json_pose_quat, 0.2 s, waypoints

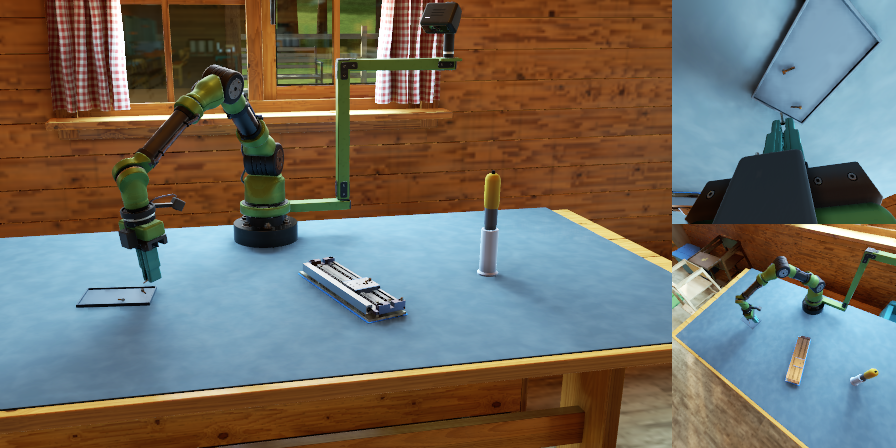R 361 -281 48, -9 12 -99, -80 -60 0, 6. Camera 1844 -194 570, -94 20 -28, 20 98 0
{"arm": {"position": [0.361, -0.281, 0.048], "rotation": [0.034, -0.893, 0.443, 0.066], "gripper": 0.006}}

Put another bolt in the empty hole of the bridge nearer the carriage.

{"arm": {"position": [0.374, -0.239, 0.060], "rotation": [0.074, -0.867, 0.478, 0.123], "gripper": 0.000}}
